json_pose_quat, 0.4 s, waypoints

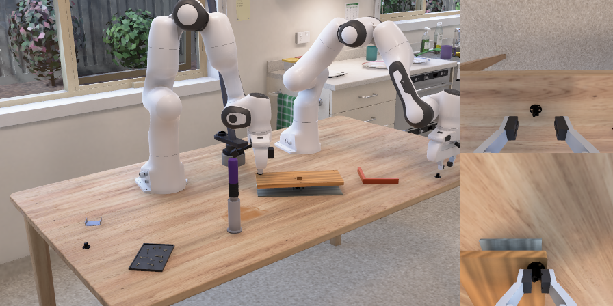R 279 -81 70, 1 0 -100, -81 58 -1, 11. L 669 509 58, 0 0 -100, -1 -100 0, 45. Camera 1762 -1279 768, -77 55 -31, 59 81 -2
{"right": {"position": [0.279, -0.081, 0.070], "rotation": [0.006, -0.456, 0.890, -0.002], "gripper": 0.011}, "left": {"position": [0.669, 0.509, 0.058], "rotation": [0.001, -1.000, 0.005, 0.002], "gripper": 0.045}}

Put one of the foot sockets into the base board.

{"right": {"position": [0.279, -0.082, 0.072], "rotation": [0.003, -0.459, 0.888, 0.000], "gripper": 0.000}, "left": {"position": [0.669, 0.509, 0.059], "rotation": [-0.002, -1.000, 0.004, 0.002]}}
